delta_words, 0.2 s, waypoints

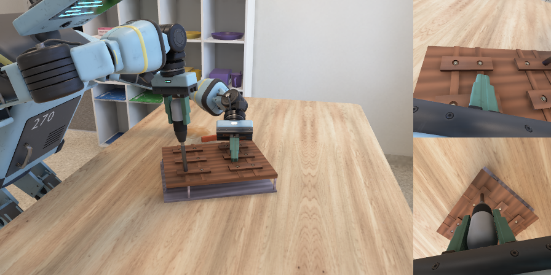R -75 309 888, 10 99 -5, -87 11 48, 37. L 80 451 951, -5 55 -83, -100 2 7, 0. Base. Camera 1286, 0 38 93, 100 1 0

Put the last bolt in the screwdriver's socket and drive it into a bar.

R right 6 up 1 near 2 tipright 1 close 10 L left 1 down 31 away 2 tipaway 3 tipleft 1 B500500500
